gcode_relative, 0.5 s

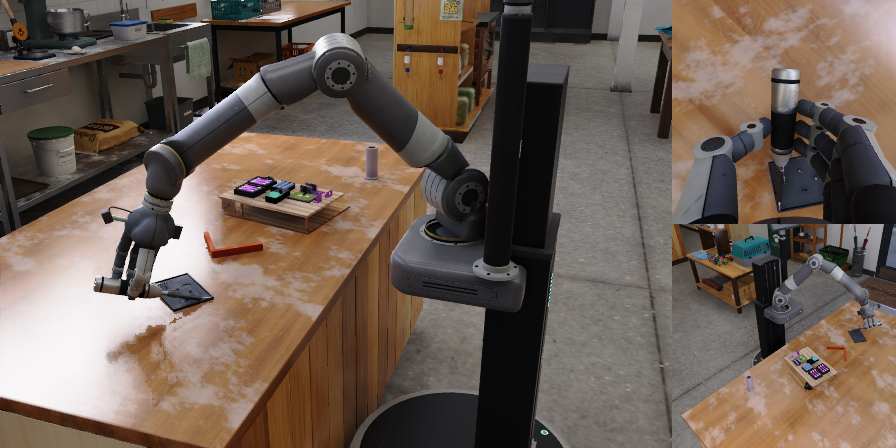R 668 361 72, 28 27 -92, 66 -75 -2, 28, tips 0 -27 176, 30 24 178, 0 24 178, -30 23 178. Base. Camera -207 1396 751, 34 -86 -39, -93 -36 -2

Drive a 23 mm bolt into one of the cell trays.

G91 G1 X-3.2 Y-0.6 Z-0.2 A-9.8 B-9.5 C-4.7 S12.5
